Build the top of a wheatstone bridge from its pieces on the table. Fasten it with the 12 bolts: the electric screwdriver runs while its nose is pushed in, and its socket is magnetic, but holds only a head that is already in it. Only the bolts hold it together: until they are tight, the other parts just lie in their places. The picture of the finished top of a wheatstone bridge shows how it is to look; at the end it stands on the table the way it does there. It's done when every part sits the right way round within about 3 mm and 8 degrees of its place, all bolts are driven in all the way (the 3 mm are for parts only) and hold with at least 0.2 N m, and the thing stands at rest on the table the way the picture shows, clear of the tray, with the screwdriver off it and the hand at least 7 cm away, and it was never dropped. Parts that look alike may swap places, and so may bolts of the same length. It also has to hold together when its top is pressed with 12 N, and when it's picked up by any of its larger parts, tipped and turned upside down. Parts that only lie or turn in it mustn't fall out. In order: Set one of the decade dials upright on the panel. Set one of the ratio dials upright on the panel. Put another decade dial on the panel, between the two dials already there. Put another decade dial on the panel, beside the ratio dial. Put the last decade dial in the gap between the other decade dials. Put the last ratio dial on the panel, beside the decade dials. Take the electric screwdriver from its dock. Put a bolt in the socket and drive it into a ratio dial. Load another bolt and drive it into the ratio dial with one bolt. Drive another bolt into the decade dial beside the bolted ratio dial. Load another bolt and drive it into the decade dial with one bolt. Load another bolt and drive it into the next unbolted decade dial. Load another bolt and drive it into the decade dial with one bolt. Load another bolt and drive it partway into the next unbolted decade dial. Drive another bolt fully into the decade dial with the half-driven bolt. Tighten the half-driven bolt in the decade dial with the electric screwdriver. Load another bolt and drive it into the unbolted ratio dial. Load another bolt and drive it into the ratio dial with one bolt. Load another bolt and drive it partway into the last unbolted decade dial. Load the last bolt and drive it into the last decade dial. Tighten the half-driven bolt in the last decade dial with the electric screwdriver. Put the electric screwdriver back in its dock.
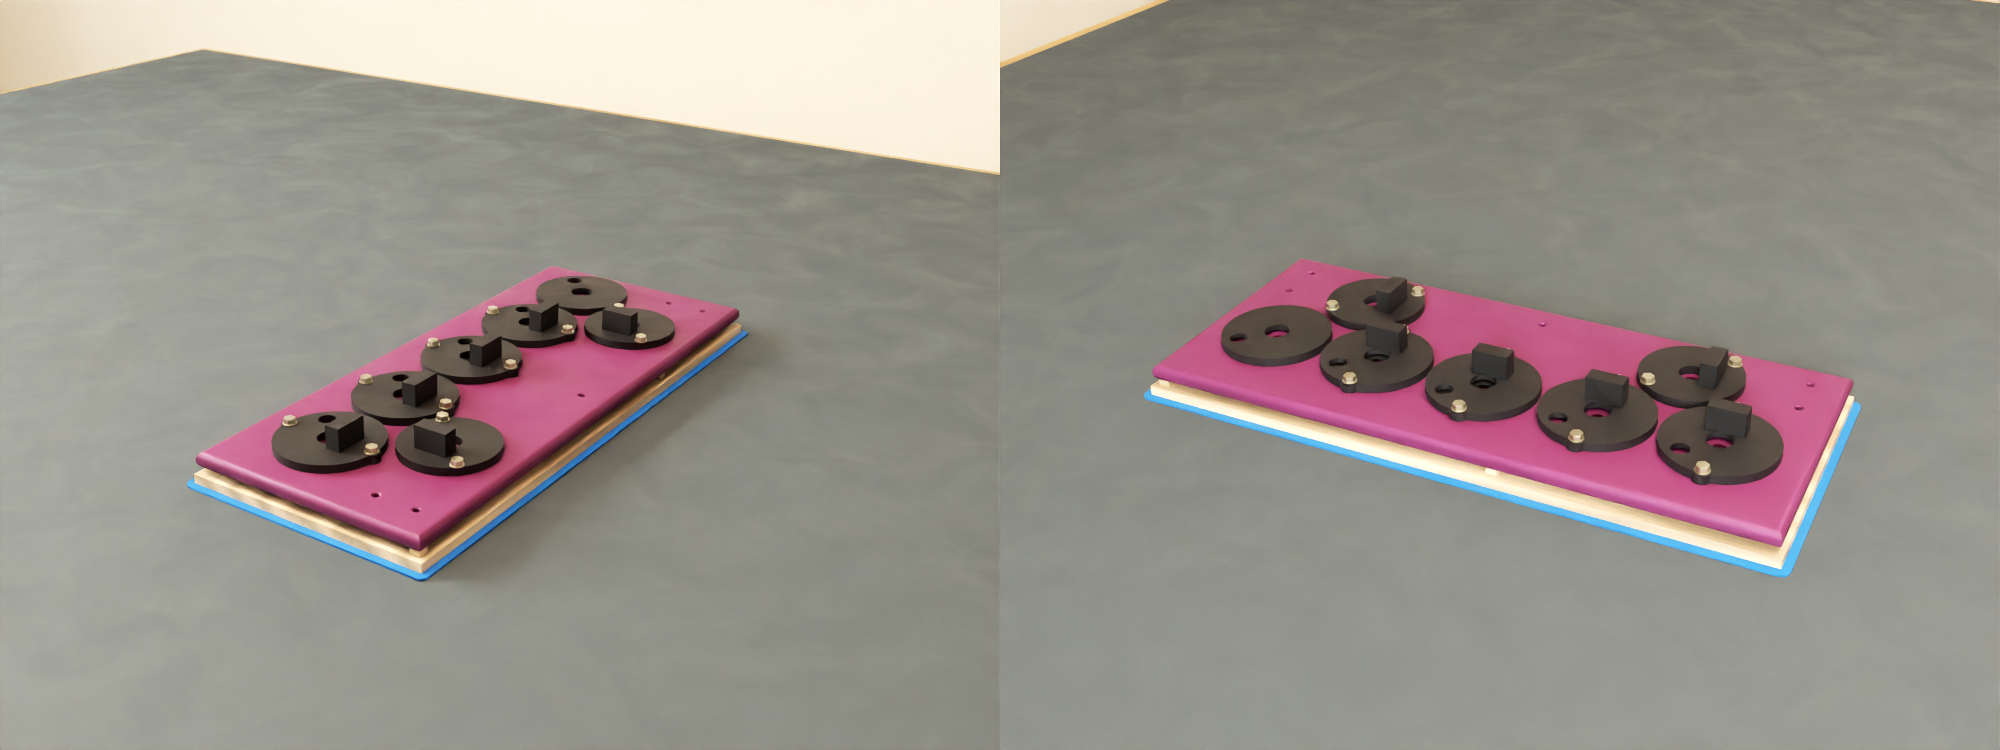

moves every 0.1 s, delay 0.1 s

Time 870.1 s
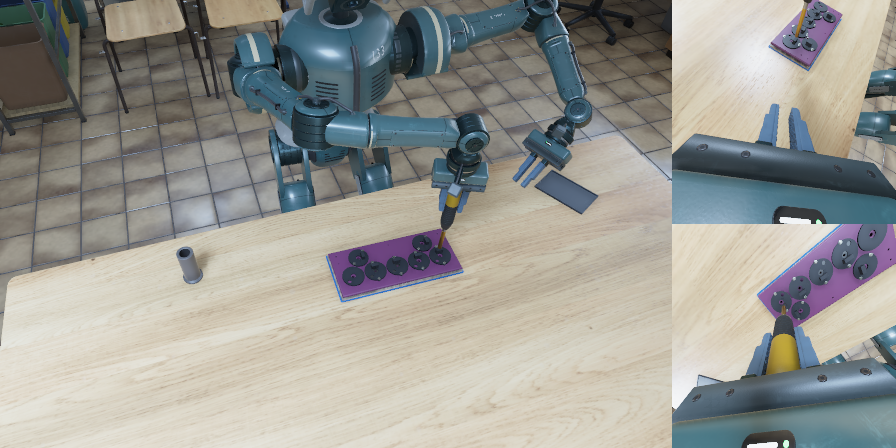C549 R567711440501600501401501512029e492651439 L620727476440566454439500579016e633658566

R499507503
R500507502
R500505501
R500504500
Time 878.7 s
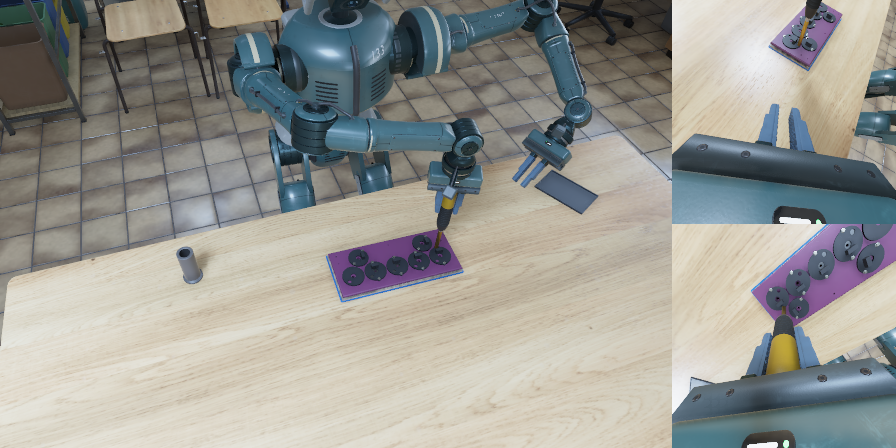C549 R566716443501600501401501512029e492653439 L620727476440566454439500579016e633658566

R500503500
R500498500
R499492500e498493500
R496488500
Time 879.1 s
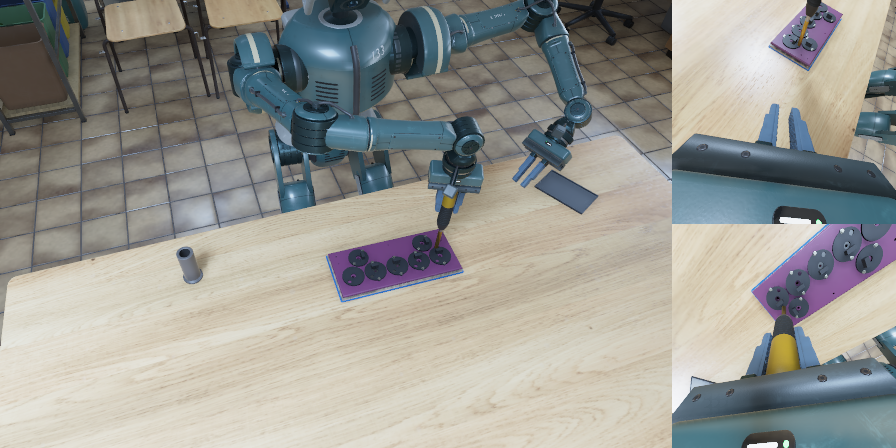C549 R566715443501600501401501512029e492653439 L620727476440566454439500579016e633658566

R492481500
R482480499
R471482497
R459486494
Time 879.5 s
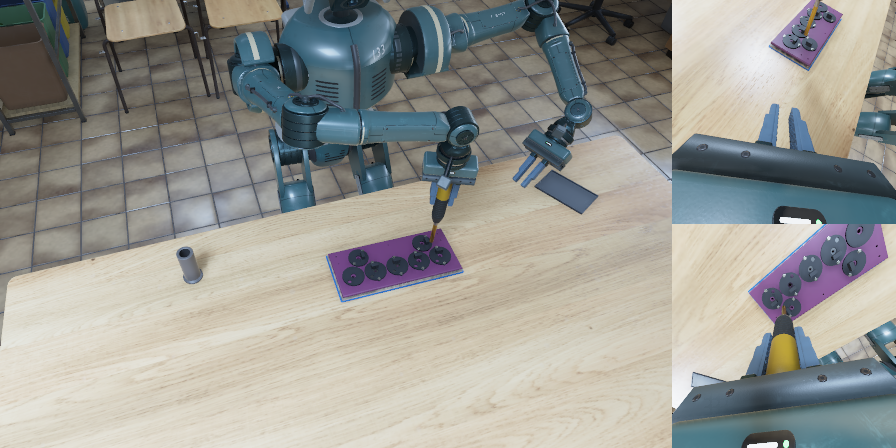C549 R560708442501600501401501512029e487648437 L620727476440566454439500579016e633658566

R451492493
R448494493e449491488
R447492493
R446491492
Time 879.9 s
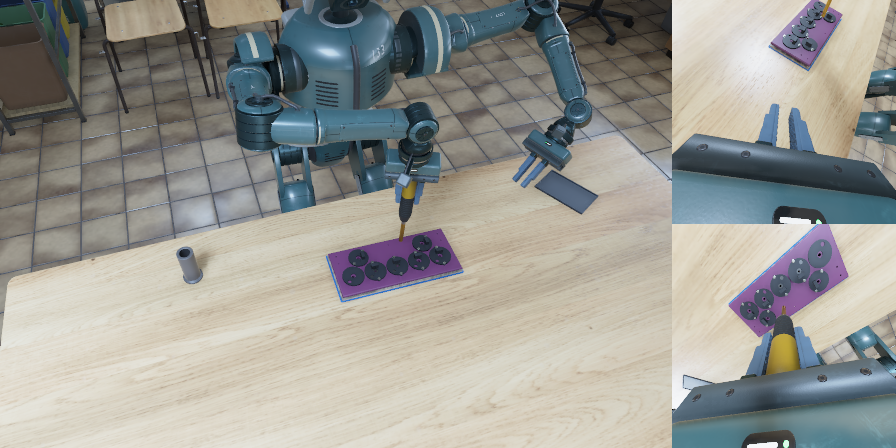C549 R539704439501600501401501512029e467644431 L620727476440566454439500579016e633658566

R447492491
R445493492
R444494493e443500507
R444495493
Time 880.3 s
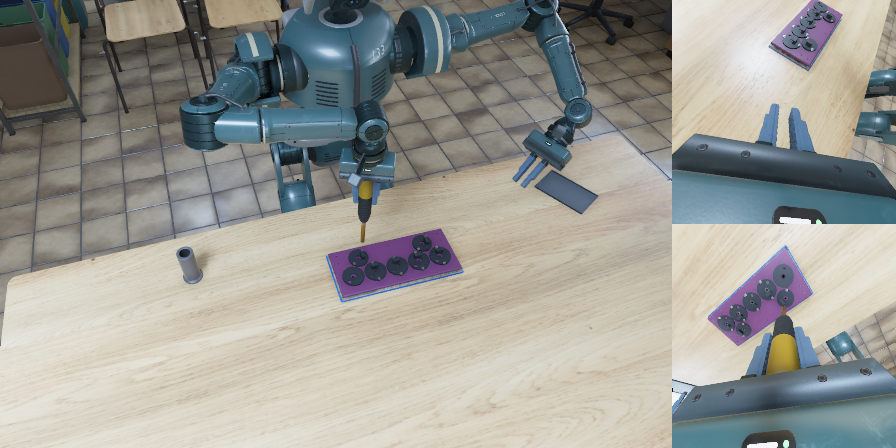C549 R515701436501600501401501512029e443643430 L620727476440566454439500579016e633658566

R445495493
R446494493e447506519
R447495493
R446494493
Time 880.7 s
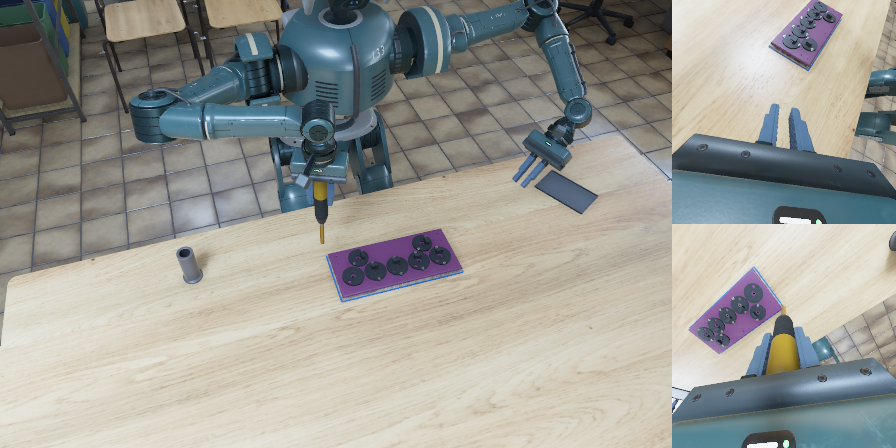C549 R491699433501600501401501512029e419645437 L620727476440566454439500579016e633658566

R444492493
R445492494e456513534
R448494495
R449494494
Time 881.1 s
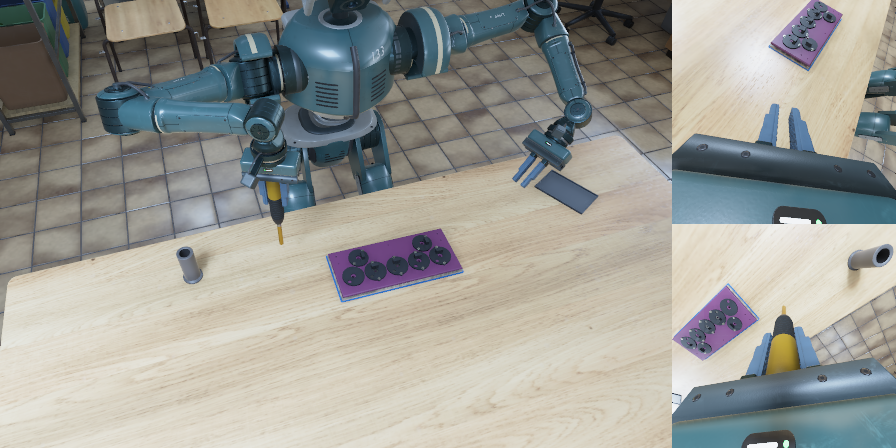C549 R467696431501600501401501512029e398651450 L620727476440566454439500579016e633658566

R448494492
R446495492
R446495493
R447494493
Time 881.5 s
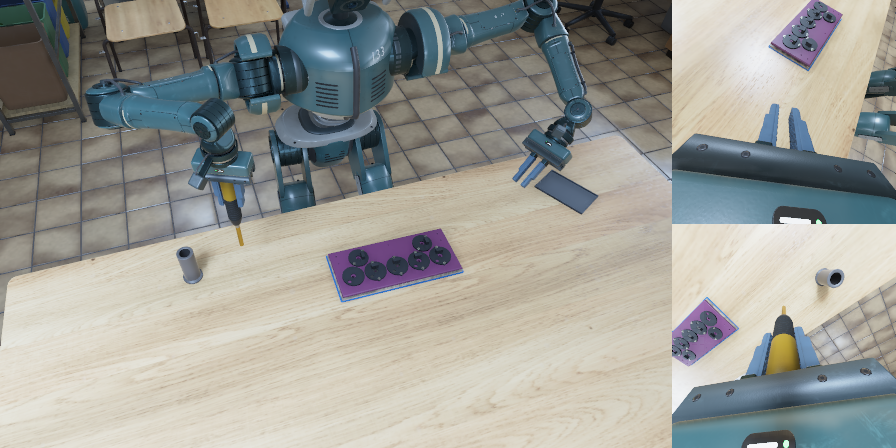C549 R444694428501600501401501512029e385660465 L620727476440566454439500579016e633659566

R449495494
R452498494
R456500494
R465501495
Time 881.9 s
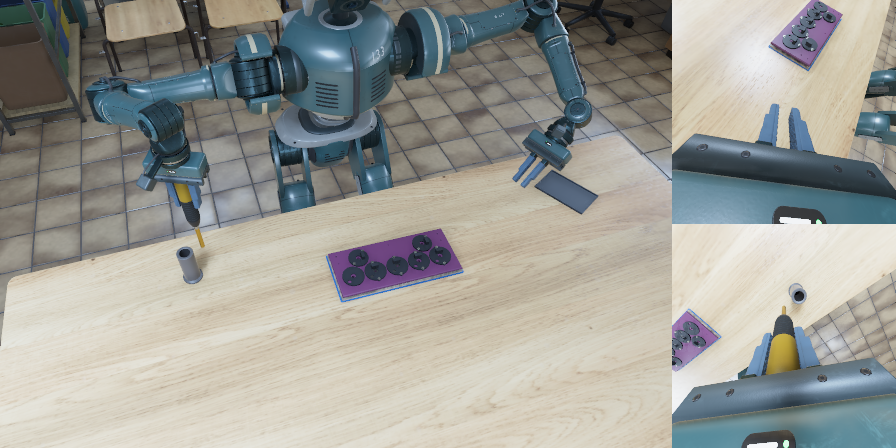C549 R423693426501600501401501512029e379667477 L620727476440566454439500579016e633659566

R478502496
R489501498
hold
hold
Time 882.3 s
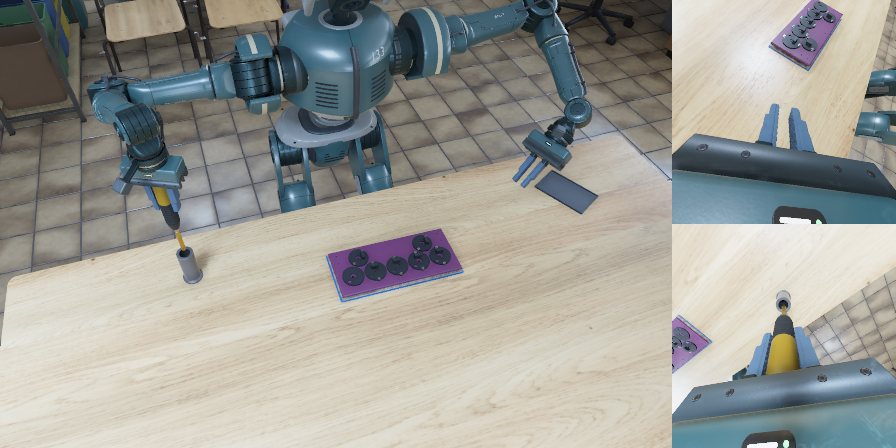C549 R414694424501600501401501512029e377669482 L620727476440566454439500579016e633659566

hold
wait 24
R500501500
R500504499
R500511499
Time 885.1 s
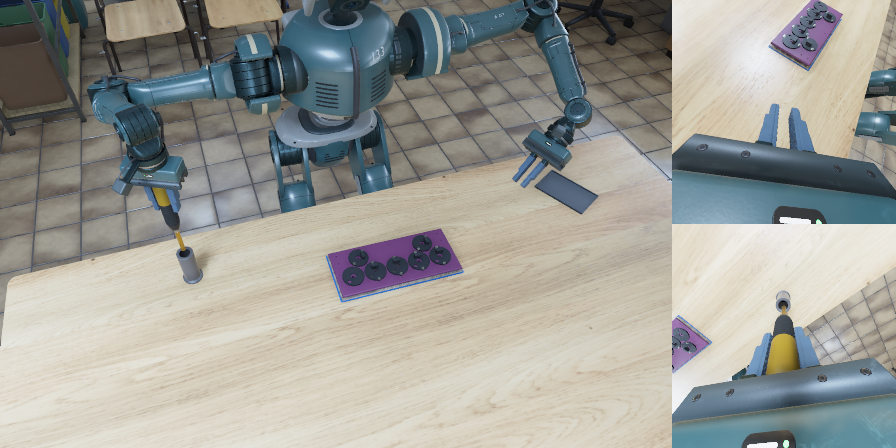C549 R414695424500600501401500512029e377669482 L620727476440566454439500579016e633659566

R499519500
R499526500
R500530499
R501529499
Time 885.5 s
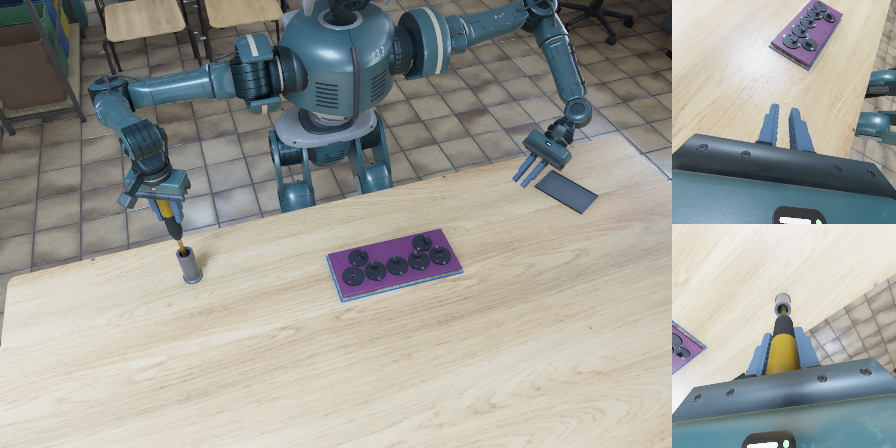C549 R414704424500600501401500512029e376670485 L620727476440566454439500579016e633659566

R500526499
R500520499
R500513499
R500508500
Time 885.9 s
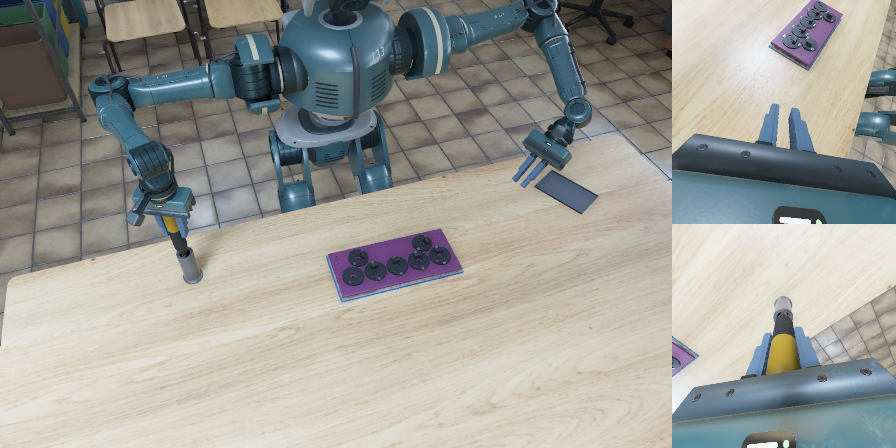C549 R414715423500600501401500512029e376671487 L620727476440566454439500579016e633659566

R500505501
hold
hold
hold
R500499500
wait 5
R500501500
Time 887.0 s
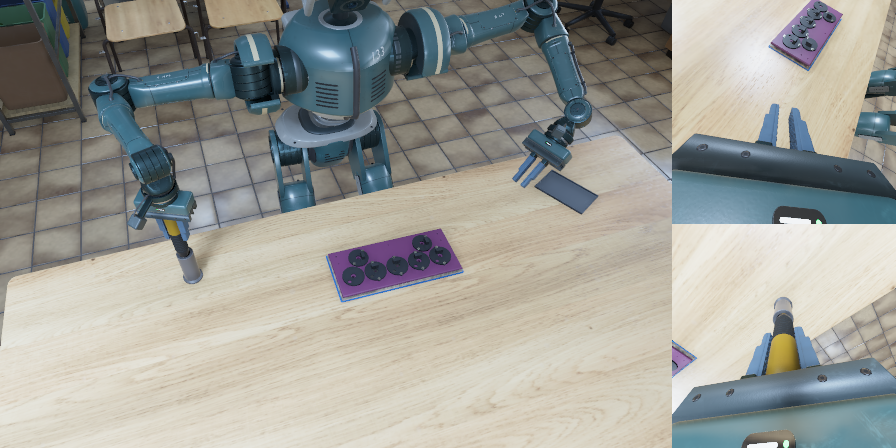C549 R414717423500600501401500512029e376671487 L620727476440566454439500579016e633659566

R500503500
R500503501
R500502501500500500520
hold
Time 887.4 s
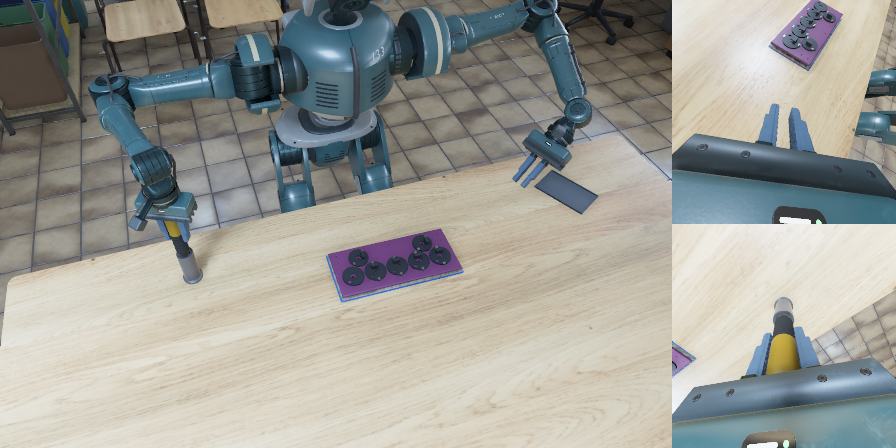C549 R414719424501600501401501512030e376671487 L620727476440566454439500579016e633659566

R500501500
hold
R500499500
R500495500
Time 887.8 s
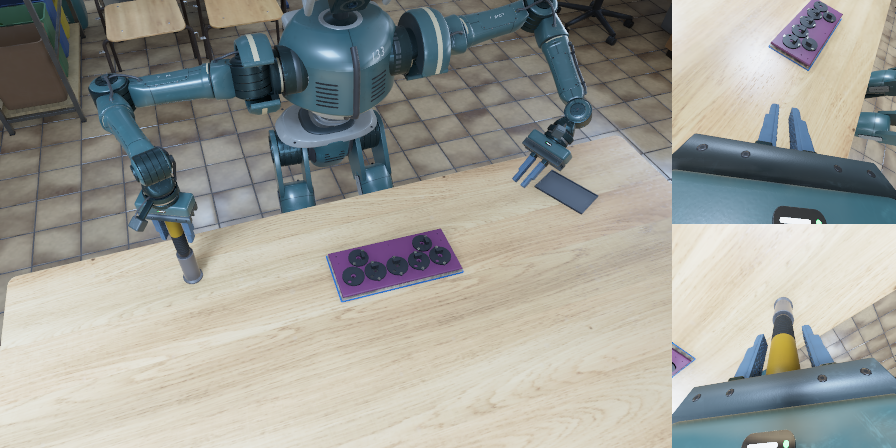C549 R414719424501600501401500512049e376671488 L620727476440566454439500579016e633659566

R501489500
R501481500
R500473501
R500468500
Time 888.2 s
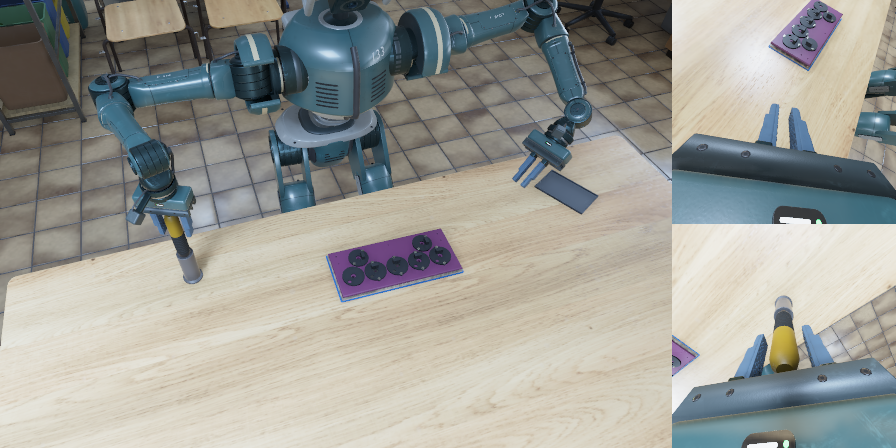C549 R414712424501600501401501512049e376670487 L620727476440566454439500579016e633659566

R500467499
R499469499
R499473500
R500481501
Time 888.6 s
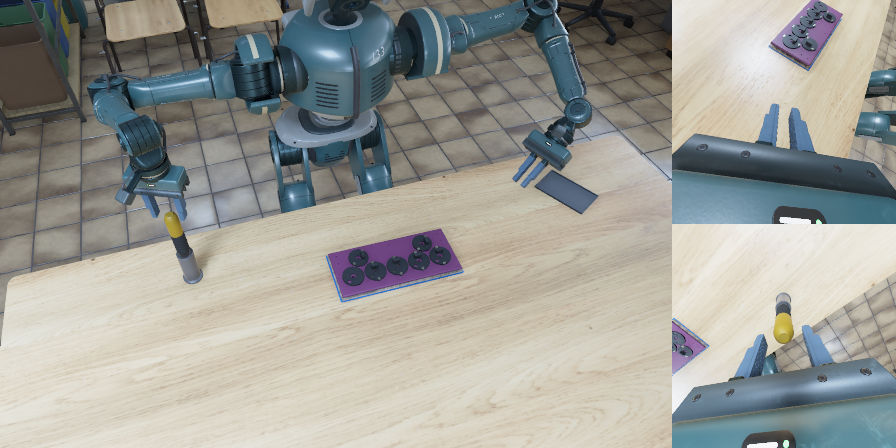C549 R414698424501600501401501512049e377669484 L620727476440566454439500579016e633659566

R501489501
hold
hold
hold
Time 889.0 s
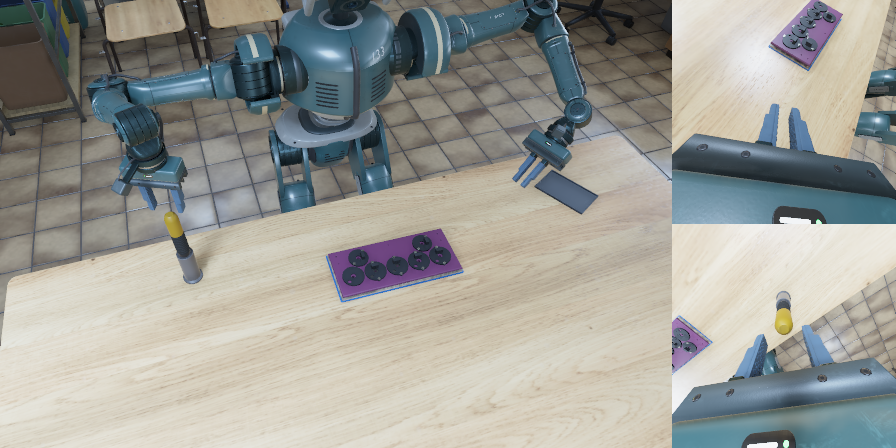C549 R414694424501600501401501512049e377668482 L620727476440566454439500579016e633659566

hold
hold
hold
hold
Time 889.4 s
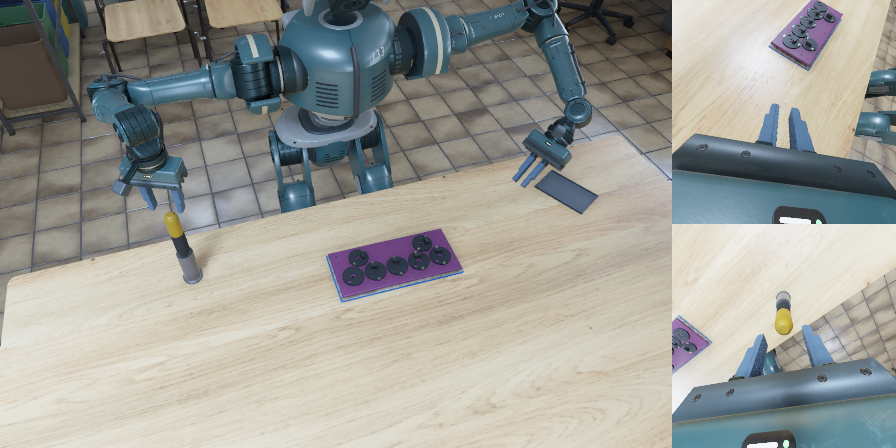C549 R414694424501600501401501512049e377668482 L620727476440566454439500579016e633659566

hold
hold
hold
hold
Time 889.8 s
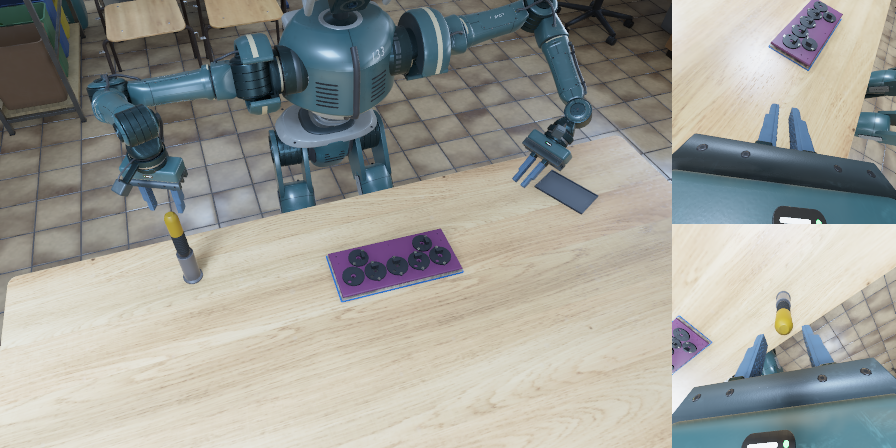C549 R414694424501600501401500512049e377668482 L620727476440566454439500579016e633659566

done
